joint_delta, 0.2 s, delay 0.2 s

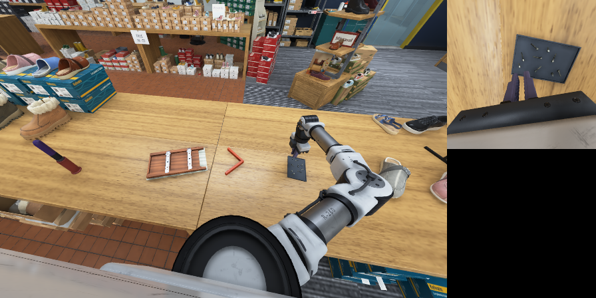R joints 60 85 -102 67 -95 76 -97, 809 -295 60, 2 -9 -100, -96 -28 0, 11. Torso joints 679. Base. Head 9 50. Camera 246 12 707, 64 10 -77, 16 -99 0

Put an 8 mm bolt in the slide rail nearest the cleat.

R487470483470485471497500 B500500500
